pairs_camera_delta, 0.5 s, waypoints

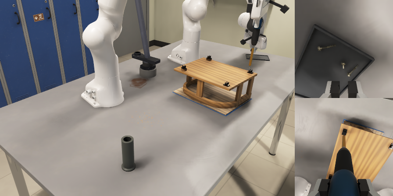R 479 -324 1141, 2 89 46, -50 41 -76, 34. L 730 -331 1820, 0 88 48, -29 -45 84, 10. Camera 620, 0 -88 -47

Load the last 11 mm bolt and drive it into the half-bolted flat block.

R: position x=+0 y=+11 z=+6 grip=-34 | L: position x=-16 y=+20 z=+4 rotation rx=+0.0 ry=-0.4 rz=-0.2
